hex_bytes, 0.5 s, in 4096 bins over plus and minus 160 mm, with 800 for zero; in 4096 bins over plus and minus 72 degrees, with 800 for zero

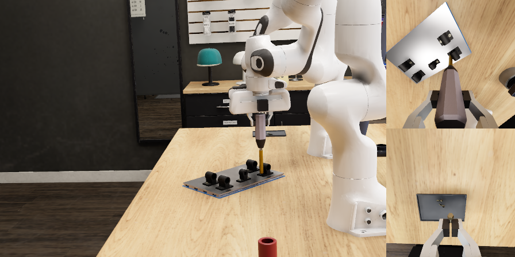R 281 486 2466, -1 99 -17, -100 0 8, 3. L 203 400 1854, 0 100 1, 99 0 13, 33. Camera 600, -1 22 98, 100 5 0

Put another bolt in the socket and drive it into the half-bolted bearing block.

B66C887DC7D19C6869FFF7FA7F1750800800800B75
